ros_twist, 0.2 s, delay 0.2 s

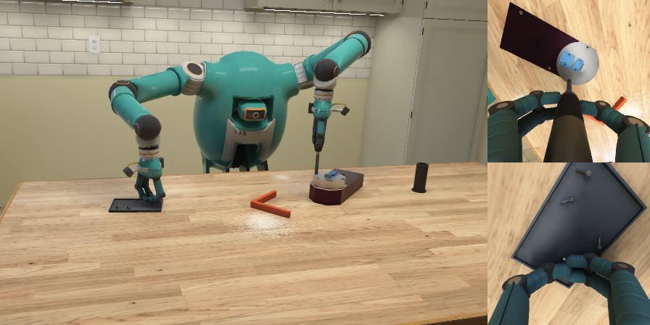R 552 -424 4, -7 3 -100, -86 -51 5, 0, tips 0 -5 128, 12 5 129, -12 5 129. L 570 94 169, -2 -2 -100, 92 -38 -1, 21, tips 0 21 129, 12 -18 130, -12 -16 130. Base. Camera 1915 -524 527, -92 26 -28, 26 97 4

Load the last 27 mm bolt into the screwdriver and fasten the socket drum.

right_twist: {linear: {x: 0.001, y: 0.001, z: 0.021}, angular: {x: 0.00, y: 0.00, z: 0.00}}
right_gripper: {position: 0.000}
right_thumb: {thumb_x: 0.000, thumb_y: 0.000, thumb_z: 0.000}
right_index: {index_x: 0.000, index_y: 0.000, index_z: 0.000}
right_middle: {middle_x: 0.000, middle_y: 0.000, middle_z: 0.000}
left_twist: {linear: {x: 0.000, y: 0.002, z: -0.002}, angular: {x: 0.00, y: 0.00, z: 0.00}}
left_gripper: {position: 0.006}
left_thumb: {thumb_x: 0.000, thumb_y: 0.000, thumb_z: 0.000}
left_index: {index_x: 0.000, index_y: -0.004, index_z: 0.007}
left_middle: {middle_x: 0.000, middle_y: 0.000, middle_z: 0.000}
cmd_vel: {linear: {x: 0.000, y: 0.000}, angular: {z: 0.00}}
